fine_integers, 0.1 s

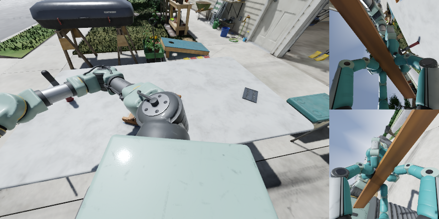R 473 0 1111, -1 100 0, 0 0 -100, 50, tips 0 -33 134, 29 16 133, -29 16 133. L 472 -8 1128, 1 -100 -5, -1 5 -100, 31, tips 0 32 133, 15 -12 131, -15 -12 131. Base. Head -85 50. Camera 33 -76 1350, 5 -63 -77, -100 -9 0
47270,-8,111087,-15728,-49,62,5037,0,-3316,13353,2883,1649,13317,-2888,1633,13340,47226,-772,112814,-239,22737,-21613,3128,0,3230,13335,1513,-1240,13051,-1461,-1224,13063,0,0,0,-14851,8810

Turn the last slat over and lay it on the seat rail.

47224,-236,111050,-15740,-47,69,5697,0,-3916,13852,3183,1849,13817,-3088,1833,13740,47222,-784,112824,-239,22738,-21611,1678,0,2615,13089,1325,-809,12866,-1322,-721,12899,-20,-1,-2,-14845,8810
